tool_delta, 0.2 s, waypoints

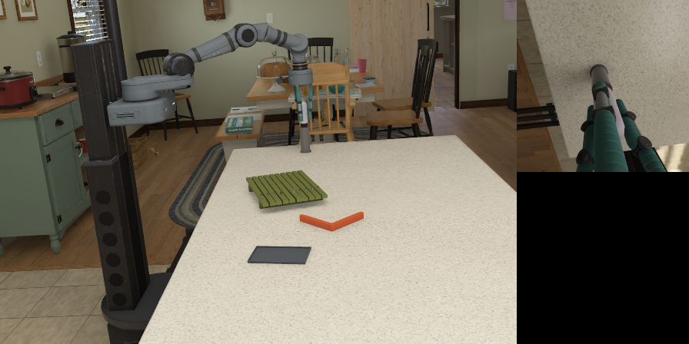R 148 480 2515, 0 100 -1, 56 -1 -83, 34. Base. Camera 631, -2 27 96, 100 8 0

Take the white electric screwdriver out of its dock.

R500500499500500500466 B500500500
